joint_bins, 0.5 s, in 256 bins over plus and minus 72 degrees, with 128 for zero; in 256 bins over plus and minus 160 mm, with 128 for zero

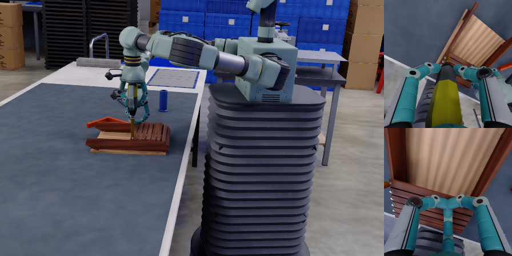R joints 95 13 -104 85 -107 86 -24, 527 5 71, 1 10 -99, -34 -94 -10, 0, tips 0 -6 132, 5 2 132, -6 4 132. L joints 107 28 -100 89 -108 105 -9, 536 135 190, 0 -2 -100, 82 -57 1, 27, tips 0 20 145, 20 -12 145, -18 -11 144. Torso joints 273. Base. Camera 491 1696 652, -11 -94 -33, -99 10 5

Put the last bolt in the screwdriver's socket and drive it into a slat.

128 128 128 128 128 128 128 0 128 128 128 128 128 128 128 128 128 128 128 128 128 128 128 128 22 128 128 128 129 128 129 128 128 128 128 128 128 128
